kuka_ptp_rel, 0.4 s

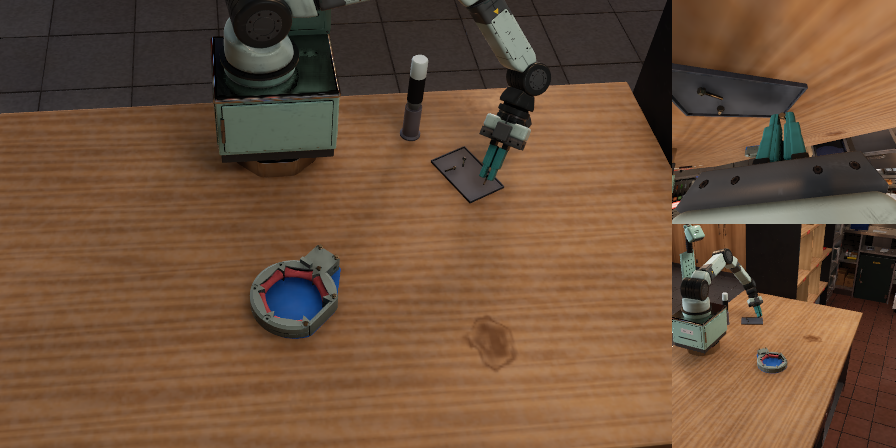R joints -97 74 -20 74 -16 59 135, 163 453 44, 53 -39 -75, 60 80 0, 8. Camera 1486 -98 1429, -65 11 -75, 12 99 4

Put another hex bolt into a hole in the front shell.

PTP_REL {A1 5.93, A2 -13.74, A3 0.69, A4 21.24, A5 -0.34, A6 -16.90, A7 -6.09}
GRIP(0.3)
